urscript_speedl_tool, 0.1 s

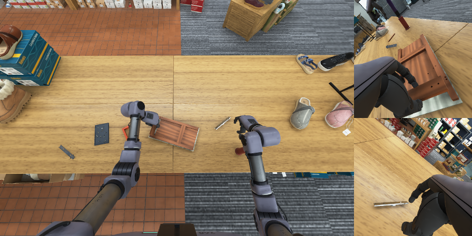R 351 714 224, 0 100 0, 0 0 100, 26, tips 15 18 124, 23 75 126, 5 44 74, -11 40 66, -27 38 59. L -149 819 265, 0 100 0, -100 0 9, 13, tips 15 -27 124, 22 -64 126, 5 -45 62, -12 -43 56, -28 -40 51. Base. Head 0 69. Camera 1645, 0 93 36, 100 0 0

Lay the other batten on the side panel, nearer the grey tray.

speedl(in_tool([0.000, 0.000, 0.000, 0.00, 0.00, 0.00]), a=5) # right
rq_move(187) # right
set_thumb([0.000, 0.000, 0.000]) # right
set_index([0.000, 0.000, 0.000]) # right
set_middle([0.000, 0.000, 0.000]) # right
set_ring([0.000, 0.000, 0.000]) # right
set_little([0.000, 0.000, 0.000]) # right
speedl(in_tool([0.000, 0.000, 0.000, 0.00, 0.00, 0.00]), a=5) # left
rq_move(255) # left
set_thumb([0.000, 0.000, 0.000]) # left
set_index([0.000, 0.000, 0.000]) # left
set_middle([0.000, 0.000, 0.000]) # left
set_ring([0.000, 0.000, 0.000]) # left
set_little([0.000, 0.000, 0.000]) # left
set_base([-0.025, -0.208, 0.01])
set_head([0.00, 0.00])
